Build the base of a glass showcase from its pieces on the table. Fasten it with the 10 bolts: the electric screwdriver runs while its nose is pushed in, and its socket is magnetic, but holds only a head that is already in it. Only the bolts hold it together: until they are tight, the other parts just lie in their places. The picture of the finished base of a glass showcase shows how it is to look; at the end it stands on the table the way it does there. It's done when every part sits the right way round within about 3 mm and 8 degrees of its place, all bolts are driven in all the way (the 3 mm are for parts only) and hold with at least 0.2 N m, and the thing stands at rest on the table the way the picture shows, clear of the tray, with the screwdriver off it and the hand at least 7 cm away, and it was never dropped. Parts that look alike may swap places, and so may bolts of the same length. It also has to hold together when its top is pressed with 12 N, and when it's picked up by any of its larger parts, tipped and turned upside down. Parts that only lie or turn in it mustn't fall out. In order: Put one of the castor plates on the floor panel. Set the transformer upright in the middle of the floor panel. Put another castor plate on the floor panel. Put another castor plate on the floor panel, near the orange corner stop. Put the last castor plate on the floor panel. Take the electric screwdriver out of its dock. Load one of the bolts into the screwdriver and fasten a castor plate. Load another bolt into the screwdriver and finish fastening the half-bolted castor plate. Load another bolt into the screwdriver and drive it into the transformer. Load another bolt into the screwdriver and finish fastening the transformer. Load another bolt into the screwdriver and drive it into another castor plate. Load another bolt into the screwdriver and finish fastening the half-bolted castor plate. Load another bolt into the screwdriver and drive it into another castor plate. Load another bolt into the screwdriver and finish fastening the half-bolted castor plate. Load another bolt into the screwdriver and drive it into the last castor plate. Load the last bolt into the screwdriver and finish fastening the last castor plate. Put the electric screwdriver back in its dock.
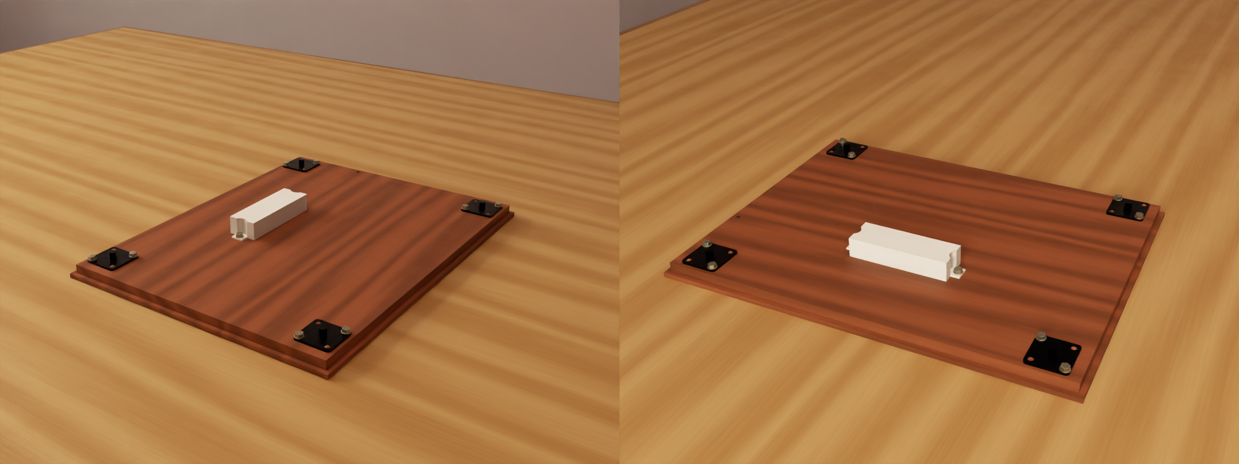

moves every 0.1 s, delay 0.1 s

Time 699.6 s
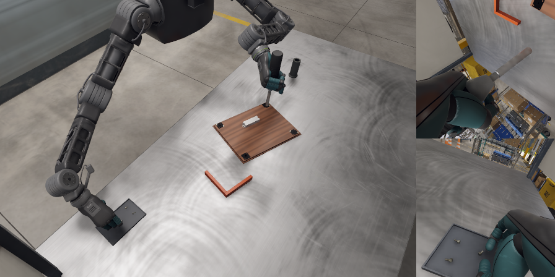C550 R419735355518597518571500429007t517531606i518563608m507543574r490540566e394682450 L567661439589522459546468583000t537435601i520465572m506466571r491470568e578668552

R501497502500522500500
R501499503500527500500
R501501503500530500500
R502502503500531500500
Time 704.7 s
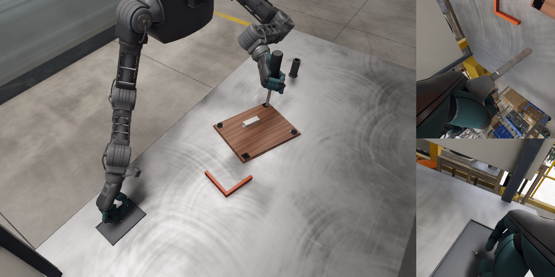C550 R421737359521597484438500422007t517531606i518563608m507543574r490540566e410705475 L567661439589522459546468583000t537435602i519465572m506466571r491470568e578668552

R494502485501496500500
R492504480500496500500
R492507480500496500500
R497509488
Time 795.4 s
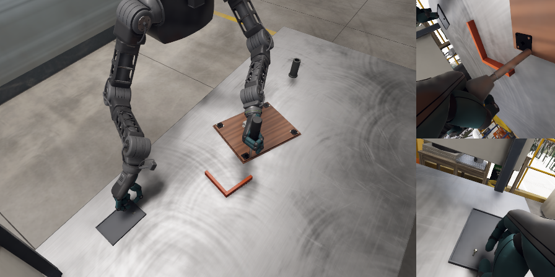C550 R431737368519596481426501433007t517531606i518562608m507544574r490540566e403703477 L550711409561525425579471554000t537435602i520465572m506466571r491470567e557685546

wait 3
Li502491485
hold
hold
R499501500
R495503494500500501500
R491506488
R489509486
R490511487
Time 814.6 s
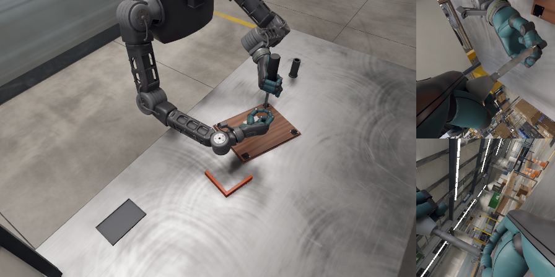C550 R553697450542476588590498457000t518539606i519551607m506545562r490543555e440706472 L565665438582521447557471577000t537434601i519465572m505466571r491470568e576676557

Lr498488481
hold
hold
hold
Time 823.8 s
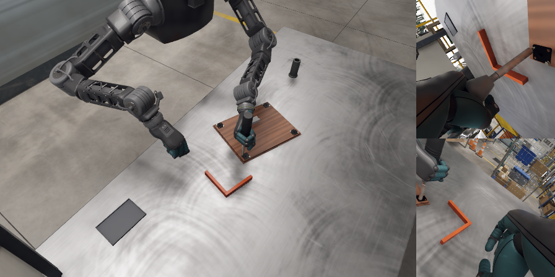C550 R470699398500600501583500445007t517531606i518562608m507544575r490540566e374666456 L542708411558523422581471551000t537435602i520465572m505466571r491470567e560683546

hold
hold
hold
Lt498495496
Li502491485
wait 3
Lt497495498
hold
L500500501
L500498501r499488481
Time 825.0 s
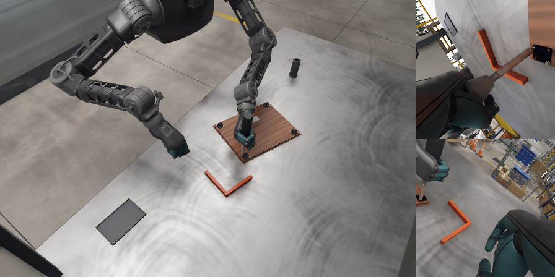C550 R470699398500600501583500445007t517531606i518562608m507544575r490540566e373666456 L541708411558523422581471551000t537435601i520465572m505466571r491470567e560683546

L501498501
hold
L500500500m501490483
L499502499
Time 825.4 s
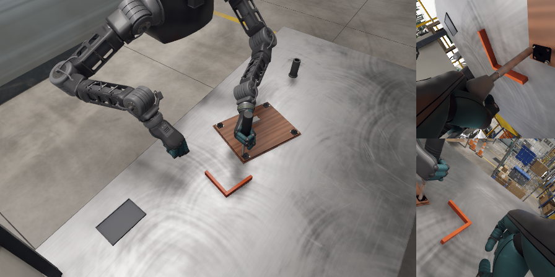C550 R470699398500600501583500445007t517531606i518562608m507544575r490540566e373666456 L542708411558523422581471551000t537435601i520465572m505466571r491470567e560683546

hold
L500502500
hold
hold
hold
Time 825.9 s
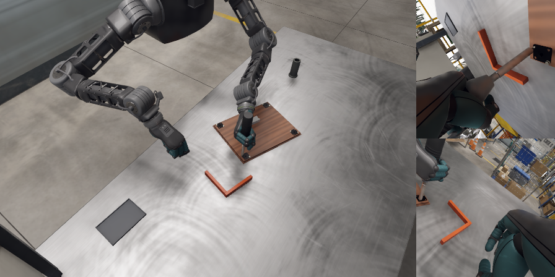C550 R470699398500600501583500445007t517531606i518562608m507544575r490540566e374666456 L542708411558523422581471551000t537435601i520465572m506466571r491470567e560683546

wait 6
L500500501
L500498501
L500497501
hold
L500498499
L500500499
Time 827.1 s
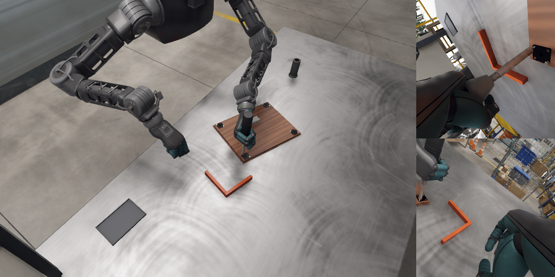C550 R470699398500600501583500445007t517531606i518562608m507544575r490540566e373666456 L542708411558523422581471551000t537435601i520465572m506466571r491470567e561683546

L500502499m500490483
L500502500
hold
hold
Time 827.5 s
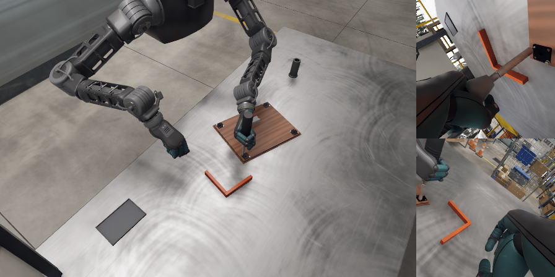C550 R470699398500600501583500445007t517531606i518562608m507544575r490540566e374666456 L542708411558523422581471551000t537435601i520465572m505466571r491470567e560683546

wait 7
L499500501
L499498500
L499498500
hold
L500499500
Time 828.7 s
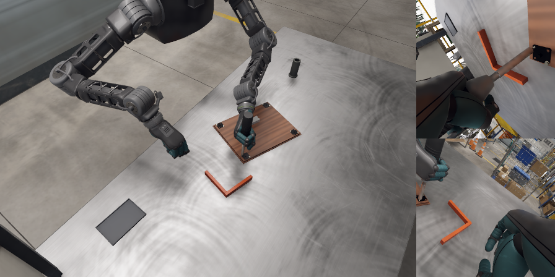C550 R470699398500600501583500445007t517531606i518562608m507544575r490540566e373666456 L542708411558523422581471551000t537435601i520465572m505466571r491470567e560683546

L500501500500500500500
hold
L500500499
hold
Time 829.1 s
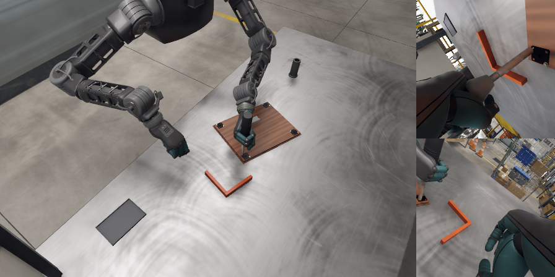C550 R470699398500600501583500445007t517531606i518562608m507544575r490540566e374666456 L541709412558522422581471551000t537435601i520465572m505466571r491470567e560683546

hold
hold
hold
Lr498488481
hold
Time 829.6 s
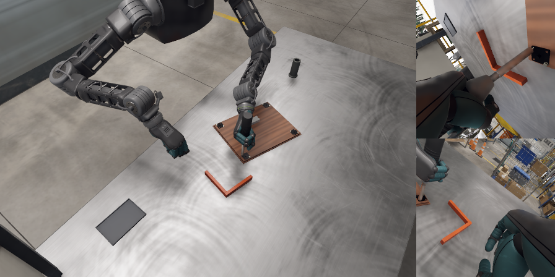C550 R470699398500600501583500445007t517531606i518562608m507544575r490540566e374666456 L541709411558522422581471551000t537435601i520465572m505466571r491470568e560683546

L500501500
L500503500
L500506500
L500508500
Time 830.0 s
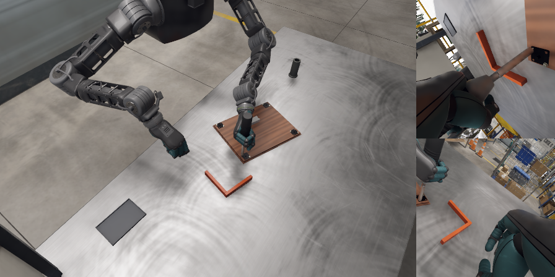C550 R470699398500600501583500445007t517531606i518562608m507544575r490540566e374666456 L541709411558522422581471551000t537435601i520465572m505466571r491470567e560684546

L500509500r499488481
hold
hold
Lr500488481
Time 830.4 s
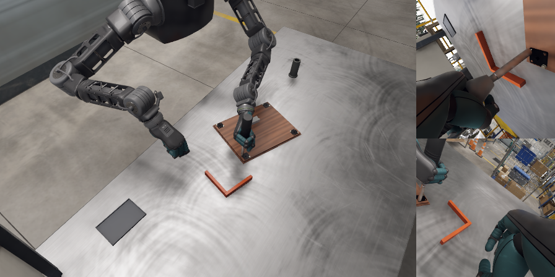C550 R470699398500600501583500445007t517531606i518562608m507544575r490540566e374666456 L541710411558524422581471551000t537435602i520465572m505466571r491470567e560683546

hold
L500506501
hold
hold
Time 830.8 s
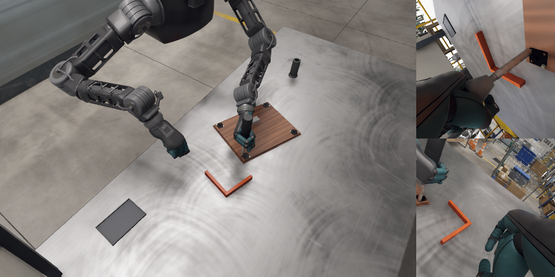C550 R470699398500600501583500445007t517531606i518562608m507544575r490540566e374666456 L542710411558524422581471551000t537435602i520465572m505466571r491470567e560683546

hold
hold
hold
L500506501
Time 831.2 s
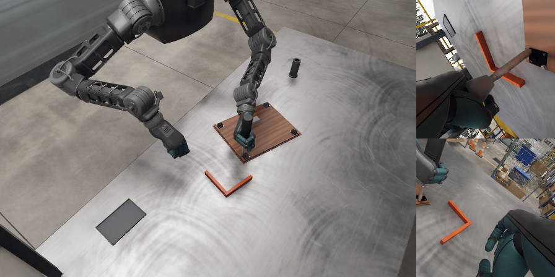C550 R470699398500600501583500445007t517531606i518562608m507544575r490540566e374666456 L542711411558524422581471551000t537435602i520465572m505466571r491470567e560683546

hold
L500507502
hold
hold
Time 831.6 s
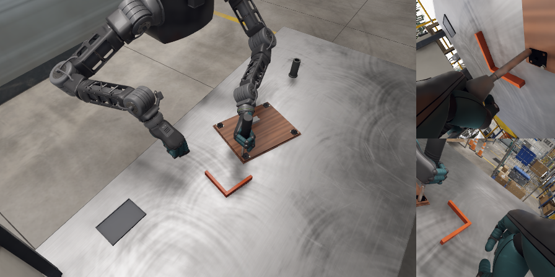C550 R470699398500600501583500445007t517531606i518562608m507544575r490540566e374666456 L542711411557524422581471551000t537435602i520465572m505466571r491470567e560683546

hold
hold
hold
L500507501
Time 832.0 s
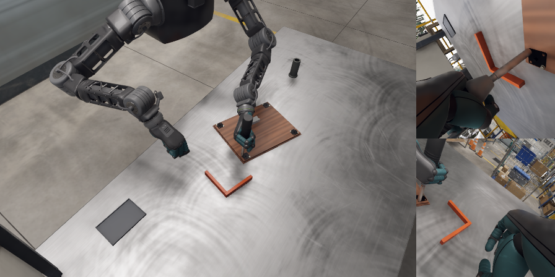C550 R470699398500600501583500445007t517531606i518562608m507544575r490540566e373666456 L542711411558524422581471551000t537435602i520465572m505466571r491470567e560683546

hold
Lm501490484
hold
hold
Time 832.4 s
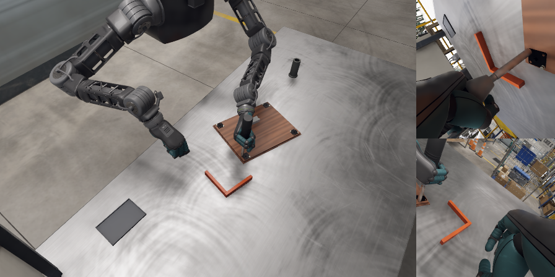C550 R470699398500600501583500445007t517531606i518562608m507544575r490540566e373666456 L542711411557524422581471551000t537435602i520465572m506466571r491470568e560683546

hold
L500507502
hold
hold
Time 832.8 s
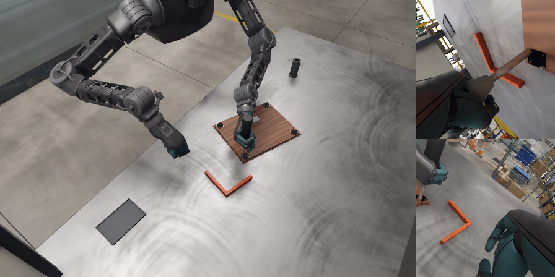C550 R470699398500600501583500445007t517531606i518562608m507544575r490540566e373666456 L542711411557524422581471551000t537435602i520465572m506466571r491470568e560683546

Lm501490483
L500507501
hold
Lt497494497
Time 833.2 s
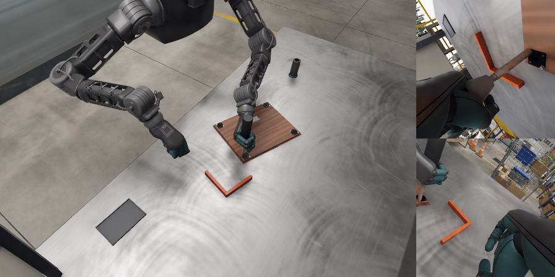C550 R470699398500600501583500445007t517531606i518562608m507544575r490540566e373666456 L542711411558524422581471551000t537435602i520465572m506466571r491470567e560683546

Lm500490483
L500507502
hold
hold
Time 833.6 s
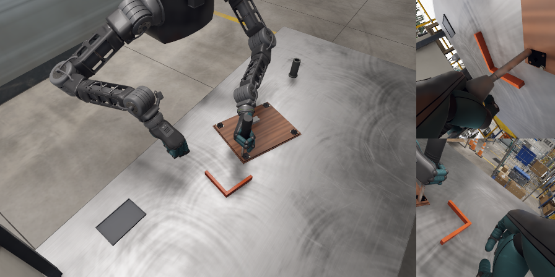C550 R470699398500600501583500445007t517531606i518562608m507544575r490540566e373666456 L542711411557524422581471551000t537435602i520465572m505466571r491470567e560683546

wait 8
Lr499488480
Le499503502
hold
hold
hold
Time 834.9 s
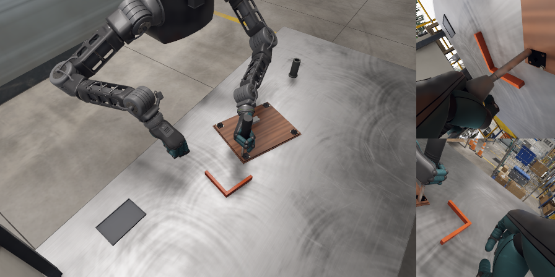C550 R470699398500600501583500445007t517531606i518562608m507544575r490540566e373666456 L542711411557524422581471551000t537435602i520465572m505466571r491470567e561682545

hold
hold
hold
hold
hold
Lm501490483
hold
hold
Lr499488481
hold
hold
hold
hold
hold
hold
hold
Lt498493496
hold
hold
Lm501491482
hold
hold
hold
hold
hold
Lt497494496m500490482
Lr500488481
hold
hold
hold
hold
hold
hold
hold
hold
Lt497494497
hold
hold
Lr499488481
hold
Lt497494497
hold
hold
hold
Lm501490482
hold
hold
hold
hold
hold
hold
hold
hold
Lt497494496
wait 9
Lt497495497
hold
hold
hold
hold
hold
Li501491485
hold
hold
L499506502i502491485
L499505502
L499503502t497495498
L497501502498499498500
L494499503497499495500
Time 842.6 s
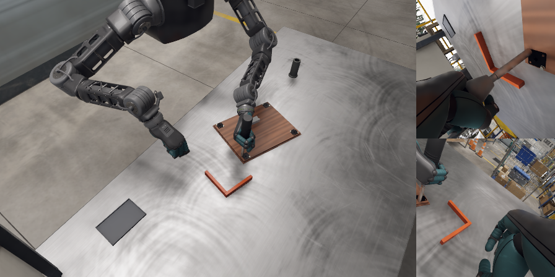C550 R470699398500600501583500445007t517531606i518562608m507544575r490540566e374666456 L541711411558524422581471551000t536435602i519465572m506466571r491470567e561682545

L491498504496500492500
L488498505496500488500
L485498505495500485500
L482498505494500484500
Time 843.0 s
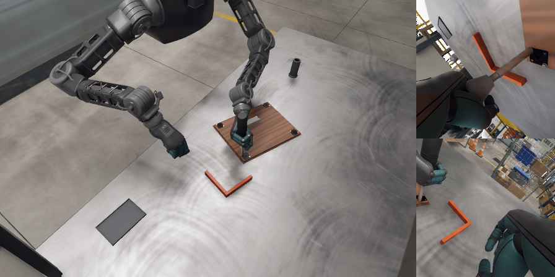C550 R470699398500600501583500445007t517531606i518562608m507544575r490540566e374666456 L538709412560514421577464552000t536435602i519465572m506466571r491470567e558685546

L482498506494499484500
L483495505494499485500t498494496
L487491506495499487500
L494486507497498491500
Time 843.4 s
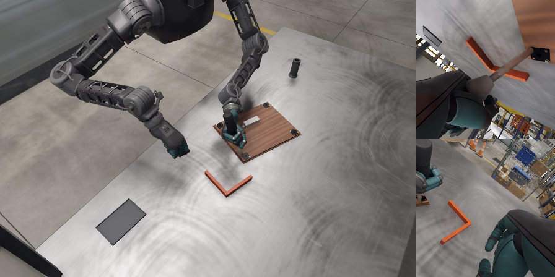C550 R470699398500600501583500445007t517531606i518562608m507544575r490540566e374666456 L532707414561495421568452556000t536435602i519465572m506466571r491470567e552691548

L506484511499496496500i502491485m500490483
L516481515500493500500
L526481520501490503500
L535482524501487504500
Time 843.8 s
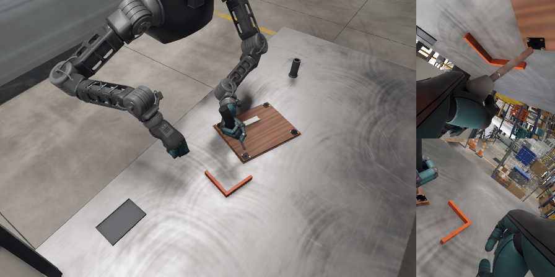C550 R470698398500600501583500445007t517531606i518562608m507544575r490540566e374666456 L532701418563487424561448560000t537435602i519465572m505466571r491470567e553692551

L541483527501486505500
L542483528500486506500
L541483527500487506500
L539485527501487505500
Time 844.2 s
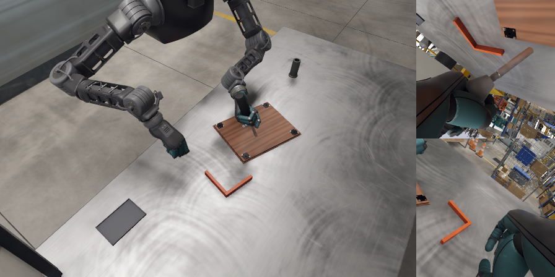C550 R470699398500600501583500445007t517531606i518562608m507544575r490540566e374666456 L549693431578492438551451571000t537435602i519465572m505466571r491470567e559693559

L538487527500487505500
L538487528500488506500e513498518
L540486529500489506500
L540484529499490505500
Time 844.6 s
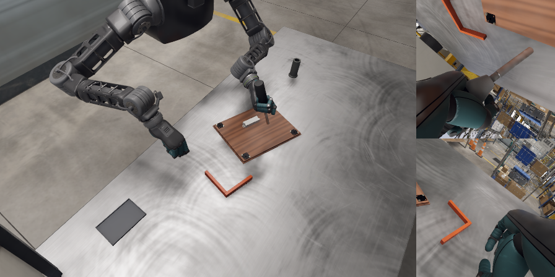C550 R470699398500600501583500445007t517531606i518562608m507544575r490540566e374666456 L566688443588498453541455579000t537435602i519465572m505466571r491470567e564693566

L540486529499491505500
L540487529499491506500
L541488529499492506500
L542488529499493506500
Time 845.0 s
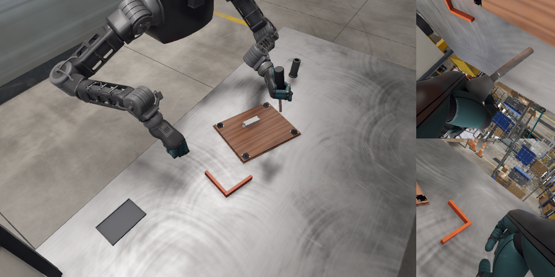C550 R470699398500600501583500445007t517531606i518562608m507544575r490540566e374666456 L583682456593504465534459585000t537435602i519465572m505466571r491470567e570691576

L543488530499493505500
L543488530499494505500
L542489531498495505500
L543489531498495506500
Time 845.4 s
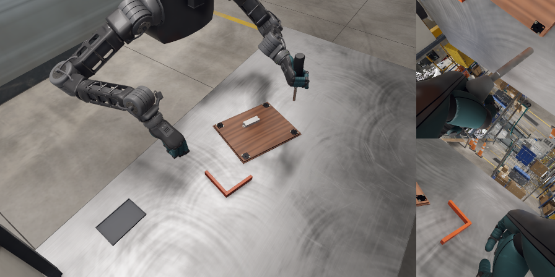C550 R470699398500600501583500445007t517531606i518562608m507544575r490540566e374666456 L601678469596510473528463588000t537435602i519465572m505466571r491470567e576687587

R500500500 L543489531498496506500
L542488529498497505500
L540489528498498505500
L535492526499498505500
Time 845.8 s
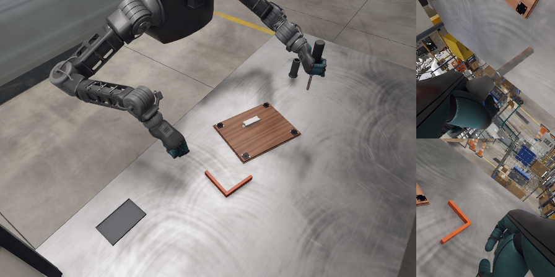C550 R470699398500600501583500445007t517531606i518562608m507544575r490540566e373666456 L619673483596516478526468591000t537435602i519465572m505466571r491470567e581681600

L528494522499498504500
L519496514499499503500
L511498508t497495497
hold
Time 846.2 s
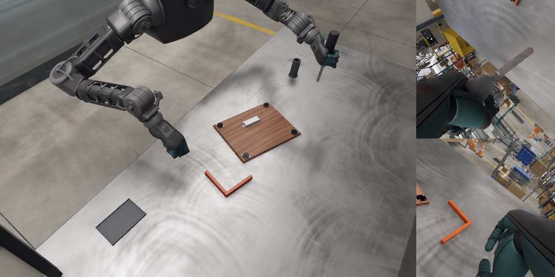C550 R470699398500600501583500445007t517531606i518562608m507544575r490540566e373666456 L631671492596520480525471592000t537435602i519465572m505466571r491470567e583675609

L501499501500500501500
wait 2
Lm501491482
hold
B494499506
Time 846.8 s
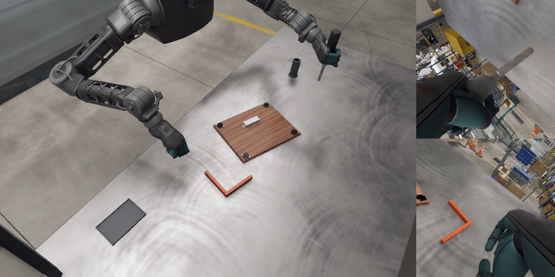C550 R470699398500600501583500445007t517531606i518562608m507544575r490540566e373666456 L632671493596520480526471592000t537435601i519465572m505466571r491470567e583674610

B480498518
Li503491485 B464496531
B454495540
B454496541
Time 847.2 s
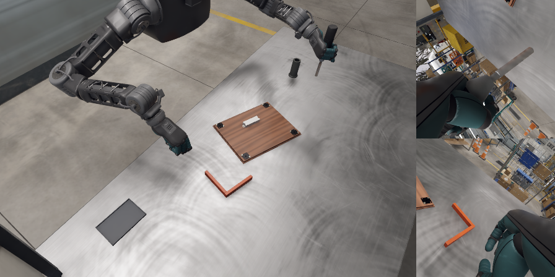C550 R472698402500600500586500449007t517531606i518562608m507544575r490540566e372666456 L630670504597520484521471593000t537435601i520465572m506466571r491470567e574674620

Li502491485 B463498533
Lm500490482 B479500518
hold
hold
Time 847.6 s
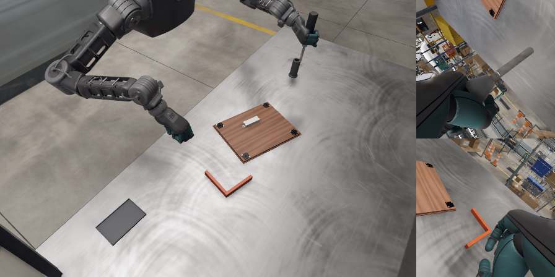C550 R472699414500600501590501457007t517531606i518562608m507544575r490540566e369666458 L619671531598520493512471595000t537435601i520465572m506466571r491470567e555674640

hold
hold
hold
hold
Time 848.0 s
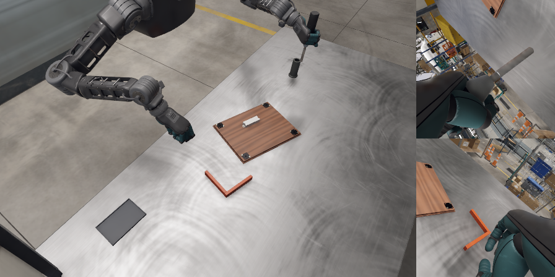C550 R473699413500600501590500457007t517531606i518562608m507544575r490540566e370666457 L621671530598520493512471595000t537435601i520465572m505466571r491470567e556674639

hold
hold
hold
hold
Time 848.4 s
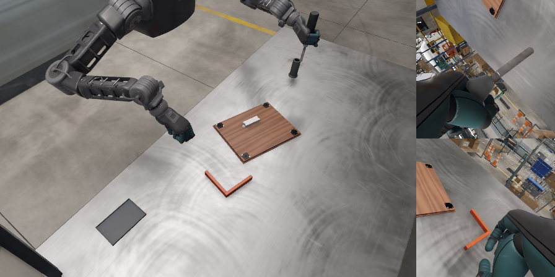C550 R473699413500600501590500457007t517531606i518562608m507544575r490540566e370666457 L621671530598520493512471595000t537435601i520465572m505466571r491470567e556674639

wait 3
Lt498494497
hold
L501498503
L502498507500499501500m500490483
L503499513500497501500
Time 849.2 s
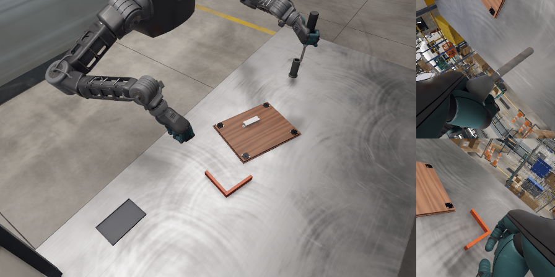C550 R473699413500600501590500457007t517531606i518562608m507544575r490540566e370666458 L621671531598520494512471595000t537435602i520465572m505466571r491470567e556674640

L505502520500496501500
L506507531500494502500i501491485
L508511539500493502500
L509515542500492501500
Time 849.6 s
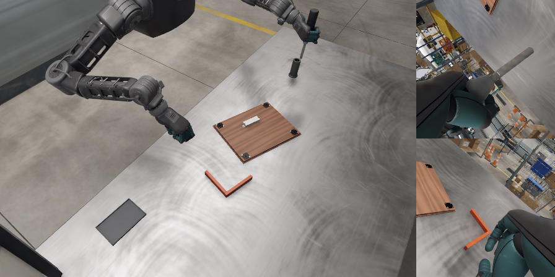C550 R473698413500600501590500457007t517531606i518562608m507544575r490540566e370666458 L622672539598521499507471596000t537435602i520465572m505466571r491470567e554672646

L509518540500492501500t497495497
L507519533500493502500i502491485
L504517526501495502500
L501515516501496501500t497495497
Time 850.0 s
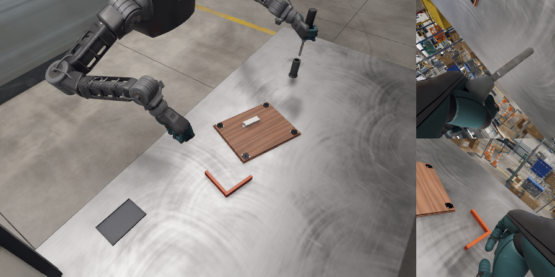C550 R473699413500600501590500457007t517531606i518562608m507544575r490540566e370666458 L626680556597522509497471596000t537435602i519465572m505466571r491470567e548668658

L499512508
L499508501
L499503498
hold
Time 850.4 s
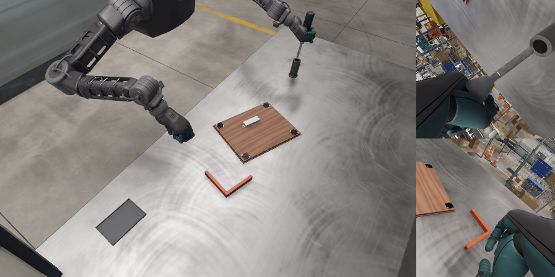C550 R473699413500600501590500457007t517531606i518562608m507544575r490540566e370666458 L626685561597522513494471595000t537434601i519465572m505466571r491470567e546668661

L500500499
hold
L500499499499500501500
Lm501490483
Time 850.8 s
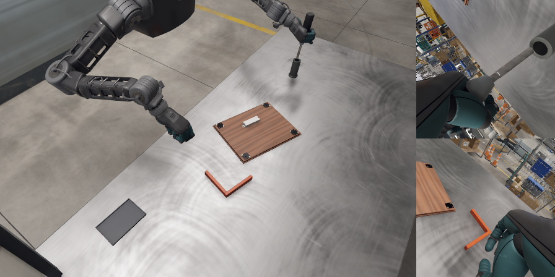C550 R473699413500600501590500457007t517531606i518562608m507544575r490540566e370666458 L626686560597522513494471595000t537434601i519465572m505466571r491470567e546668660

L500499500t497495498
hold
hold
Lr498488481
hold
hold
Lr499488481
hold
hold
hold
Lt497495496
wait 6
Lt497496498r500488481
Lm500490483
hold
hold
hold
Lr499488481
hold
hold
L501500501
L501502502
L502507503t498495498
